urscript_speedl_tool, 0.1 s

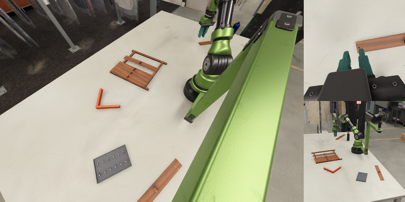R 397 460 850, -1 100 -1, 98 1 19, 22. Camera 528, 0 88 48, 100 0 0

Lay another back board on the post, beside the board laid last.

speedl(in_tool([-0.008, 0.232, 0.015, 0.00, 0.00, 0.00]), a=5)
rq_move(196)
